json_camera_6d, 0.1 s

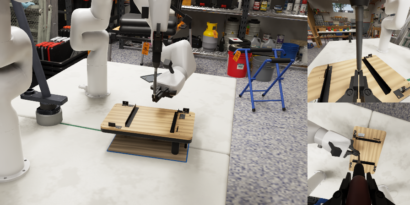R 12 -199 1073, -4 91 42, -1 42 -91, 34. L 14 -25 1173, -50 49 -71, -87 -25 43, 2. Camera 610, 5 -91 -40
{"right": {"position": [0.012, -0.199, 1.073], "rotation": [0.999, 0.042, 0.012, -0.006, 0.417, -0.909], "gripper": 0.034}, "left": {"position": [0.014, -0.025, 1.173], "rotation": [-0.037, -0.834, -0.551, -0.867, -0.247, 0.432], "gripper": 0.002}}

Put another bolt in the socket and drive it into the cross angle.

{"right": {"position": [0.012, -0.200, 1.072], "rotation": [0.999, 0.042, 0.012, -0.006, 0.417, -0.909], "gripper": 0.000}, "left": {"position": [0.014, -0.026, 1.172], "rotation": [-0.037, -0.833, -0.553, -0.868, -0.247, 0.430], "gripper": 0.000}}
